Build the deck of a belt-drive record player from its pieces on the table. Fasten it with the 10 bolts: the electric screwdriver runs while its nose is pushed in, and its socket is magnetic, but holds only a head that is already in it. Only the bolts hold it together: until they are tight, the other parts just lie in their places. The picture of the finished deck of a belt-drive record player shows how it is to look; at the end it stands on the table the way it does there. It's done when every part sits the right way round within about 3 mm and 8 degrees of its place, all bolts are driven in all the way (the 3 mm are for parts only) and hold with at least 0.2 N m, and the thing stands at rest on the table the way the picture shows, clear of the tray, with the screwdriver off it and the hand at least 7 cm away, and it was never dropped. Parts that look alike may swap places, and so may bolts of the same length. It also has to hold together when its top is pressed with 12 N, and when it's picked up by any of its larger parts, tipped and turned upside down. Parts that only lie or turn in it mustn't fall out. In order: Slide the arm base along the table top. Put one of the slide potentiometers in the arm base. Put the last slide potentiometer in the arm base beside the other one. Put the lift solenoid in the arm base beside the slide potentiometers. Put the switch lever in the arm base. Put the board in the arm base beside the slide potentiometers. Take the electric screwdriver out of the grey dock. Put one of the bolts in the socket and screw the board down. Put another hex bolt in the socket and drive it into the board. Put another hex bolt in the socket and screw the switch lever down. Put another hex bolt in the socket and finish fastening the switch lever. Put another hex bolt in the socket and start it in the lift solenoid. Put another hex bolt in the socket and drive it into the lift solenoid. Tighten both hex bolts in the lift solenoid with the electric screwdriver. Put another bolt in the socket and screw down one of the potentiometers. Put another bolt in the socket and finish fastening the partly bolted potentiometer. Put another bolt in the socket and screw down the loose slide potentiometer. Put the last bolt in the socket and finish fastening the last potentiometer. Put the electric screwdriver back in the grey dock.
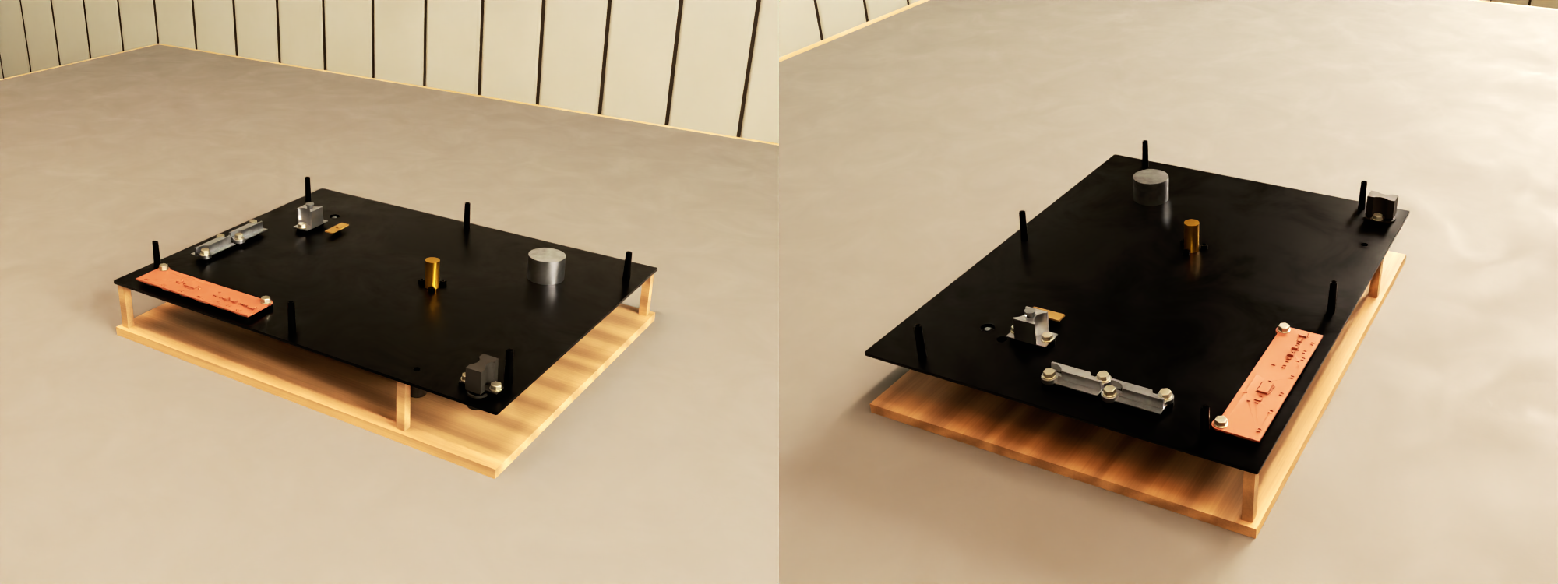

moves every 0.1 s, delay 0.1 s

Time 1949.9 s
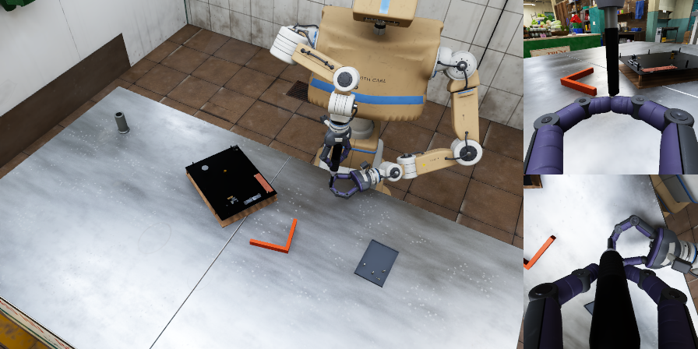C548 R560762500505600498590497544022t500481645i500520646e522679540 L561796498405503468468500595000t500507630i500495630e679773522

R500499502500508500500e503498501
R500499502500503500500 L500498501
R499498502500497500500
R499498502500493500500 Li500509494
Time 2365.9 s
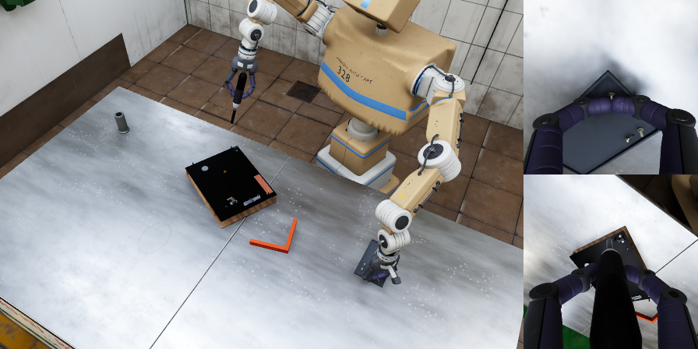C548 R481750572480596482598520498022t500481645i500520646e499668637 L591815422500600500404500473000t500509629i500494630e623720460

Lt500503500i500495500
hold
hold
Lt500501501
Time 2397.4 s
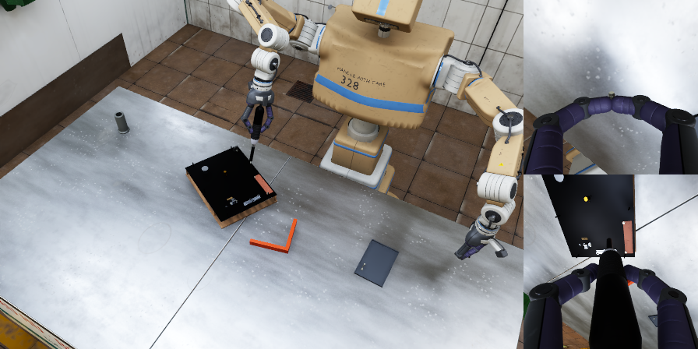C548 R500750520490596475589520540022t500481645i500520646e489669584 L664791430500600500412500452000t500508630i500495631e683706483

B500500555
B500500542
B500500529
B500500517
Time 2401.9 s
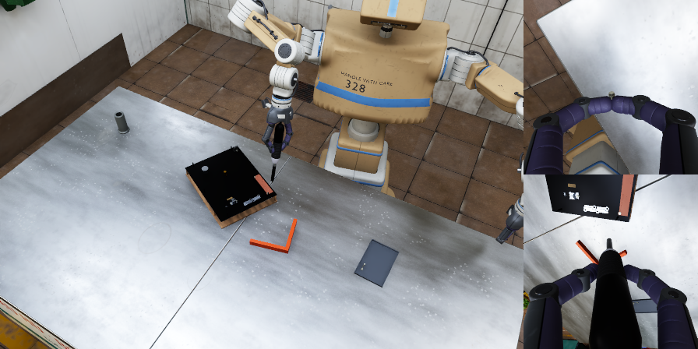C548 R512750503494596473581520554022t500481645i500520646e491669567 L690791443500600500421500439000t500508630i500495631e697706495

hold
hold
hold
hold
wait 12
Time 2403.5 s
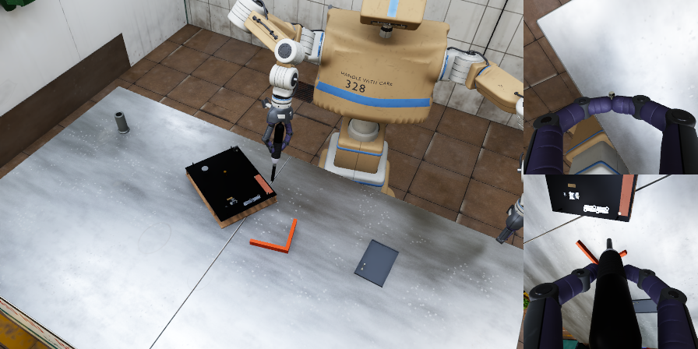C548 R512750503494596473581520554022t500481645i500520646e491669567 L690791443500600500421500439000t500508630i500495631e697706495

hold
R497500500500503499500
R490503498502511496500
R482508495504521493500
R475514493506530490500
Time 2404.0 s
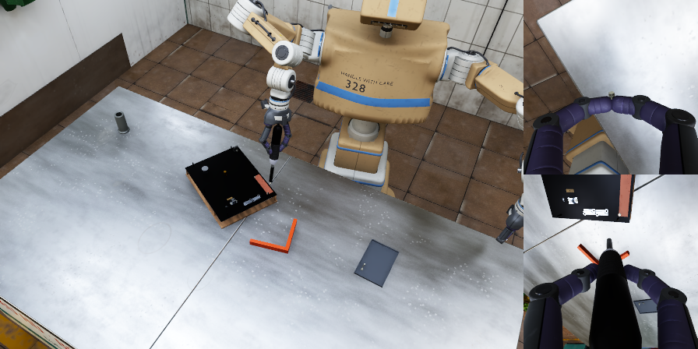C548 R509752502495597477590514541022t500481645i500520646e490671566 L690791443500600500421500439000t500508630i500495631e697706495

R471517492507535489500
R469518491508538490500
R471517491508537492500i500459476
R474517491508535494500
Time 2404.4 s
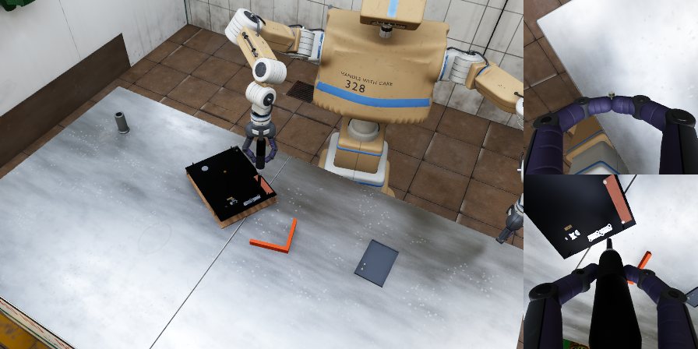C548 R497760498502599490599497489022t500481645i500519646e489679558 L689791443500600500421500439000t500508630i500495631e697706495

R480515493506529496500
R488514497504518498500
R495510500
R499504501500502500500
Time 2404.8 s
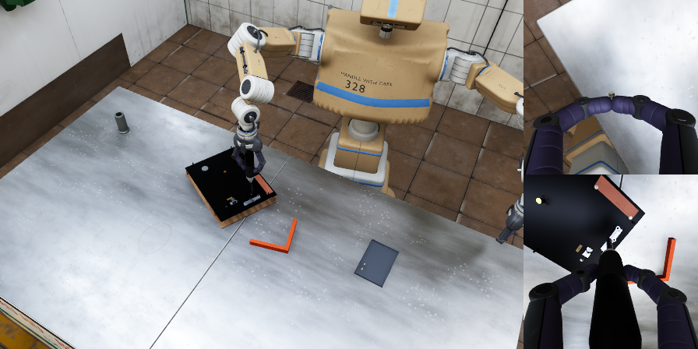C548 R492767496504600496592495461022t500481645i500519646e490685552 L689791442500600500421500439000t500508630i500495631e697706495

hold
hold
hold
hold
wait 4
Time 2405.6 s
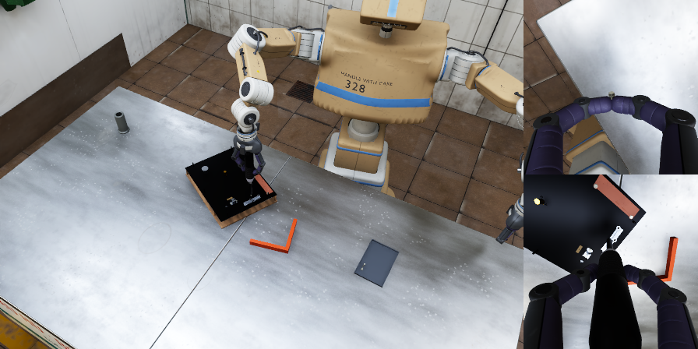C548 R492767496504600496592495461022t500481645i500519646e490685552 L690791443500600500421500439000t500508630i500495631e697706495

hold
hold
hold
hold
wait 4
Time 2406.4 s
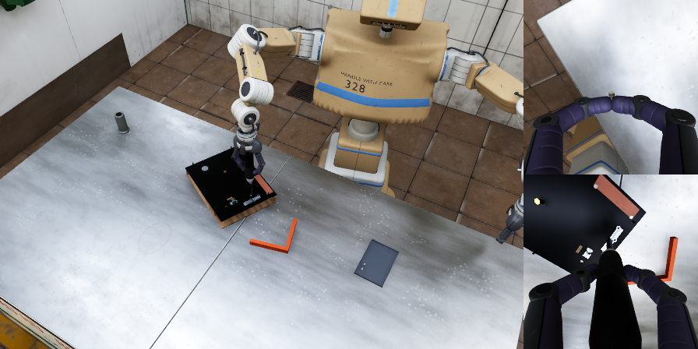C548 R492767496504600496592495461022t500481645i500519646e490685552 L690791443500600500421500439000t500508630i500495631e697706495

hold
hold
hold
hold
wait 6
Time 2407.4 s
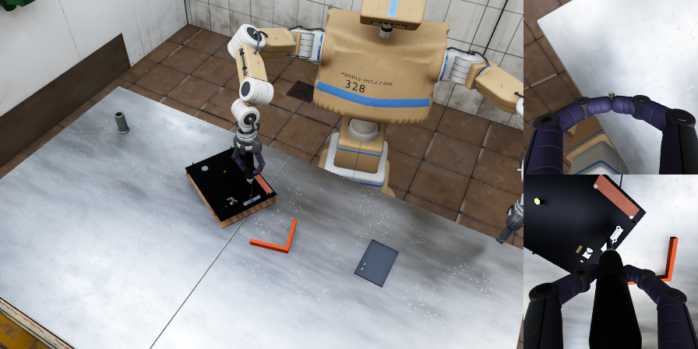C548 R492767496504600496592495461022t500481645i500519646e490685552 L690791443500600500421500439000t500508630i500495631e697706495

hold
hold
hold
hold
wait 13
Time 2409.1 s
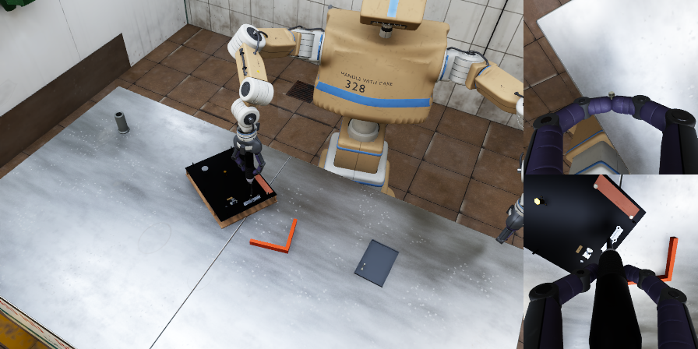C548 R492767496504600496592495461022t500481645i500519646e490685552 L690791443500600500421500439000t500508630i500495631e697706495

hold
Li500508496
hold
hold
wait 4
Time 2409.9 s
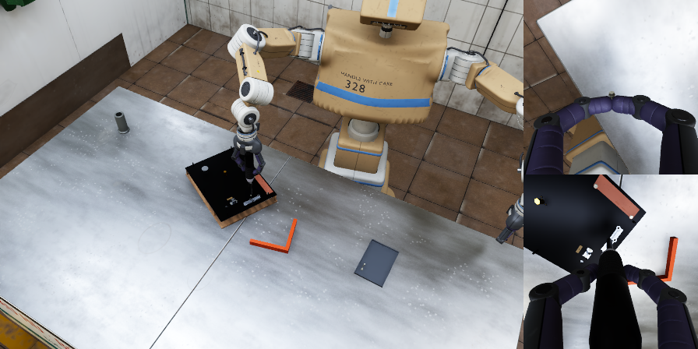C548 R492767496504600496592495461022t500481645i500519646e490685552 L690791443500600500421500439000t500508630i500495631e697706495

hold
hold
hold
hold
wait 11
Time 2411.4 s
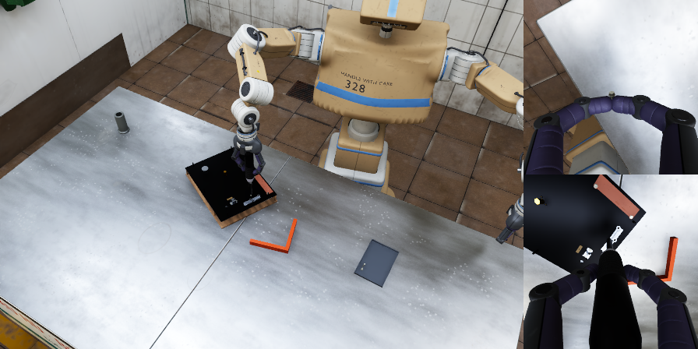C548 R492767496504600496592495461022t500481645i500519646e490685552 L690791443500600500421500439000t500508630i500495631e697706495

hold
hold
hold
hold
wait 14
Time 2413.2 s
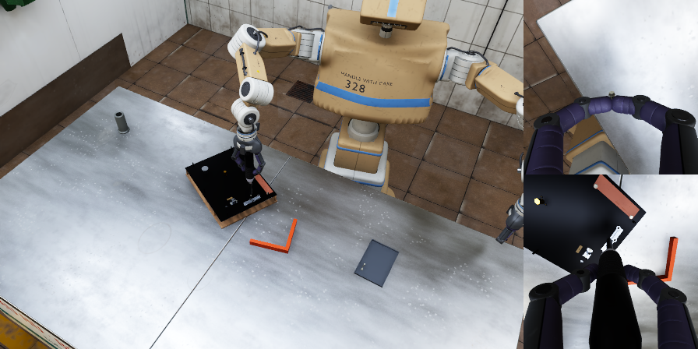C548 R492767496504600496592495461022t500481645i500519646e490685552 L690791443500600500421500439000t500508630i500495631e697706495

hold
hold
hold
hold
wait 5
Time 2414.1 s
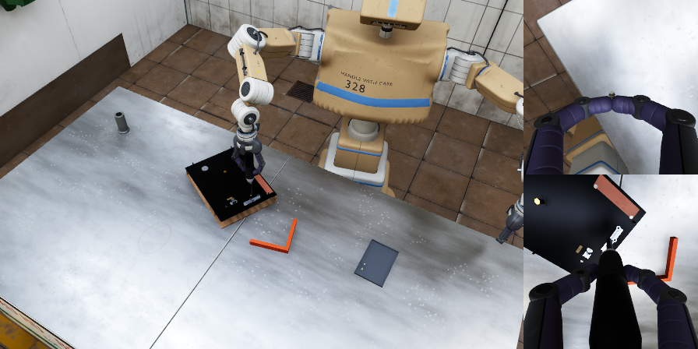C548 R492767496504600496592495461022t500481645i500519646e490685552 L690791443500600500421500439000t500508630i500495631e697706495

hold
hold
hold
hold
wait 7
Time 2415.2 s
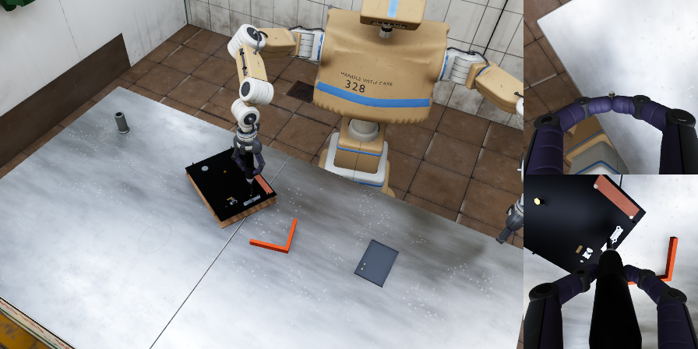C548 R492767496504600496592495461022t500481645i500519646e490685552 L690791443500600500421500439000t500508630i500495631e697706495

hold
hold
hold
hold
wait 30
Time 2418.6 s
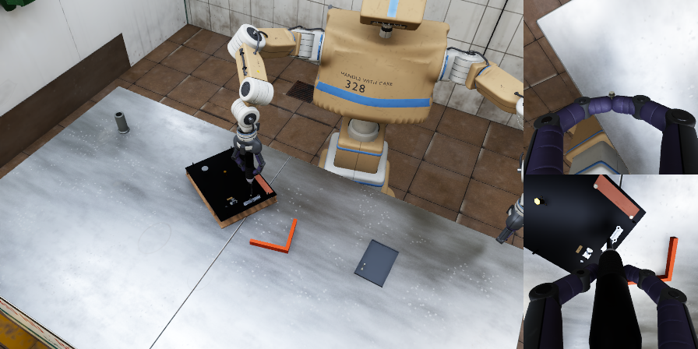C548 R492767496504600496592495461022t500481645i500519646e490685552 L690791443500600500421500439000t500508630i500495631e697706495

hold
hold
hold
hold
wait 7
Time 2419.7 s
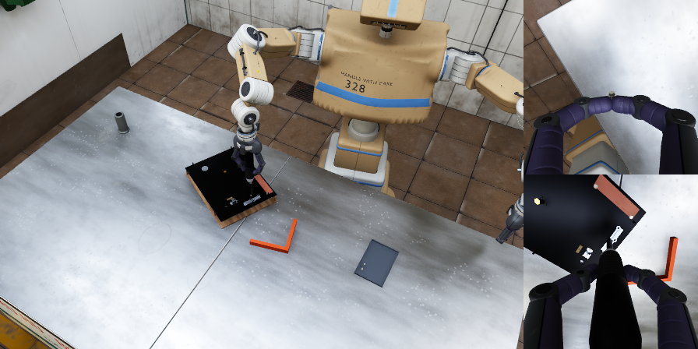C548 R492767496504600496592495461022t500481645i500519646e490685552 L690791443500600500421500439000t500508630i500495631e697706495

hold
hold
hold
hold
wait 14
